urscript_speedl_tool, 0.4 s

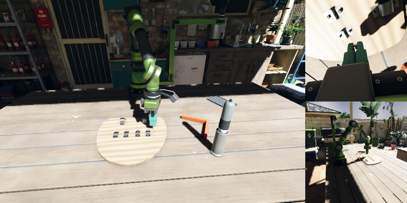R -3 362 495, 1 100 0, 20 0 98, 6. Camera 422, -1 47 88, 100 2 0

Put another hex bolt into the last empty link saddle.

speedl(in_tool([0.156, -0.159, -0.002, 0.00, 0.00, 0.58]), a=5)
rq_move(241)
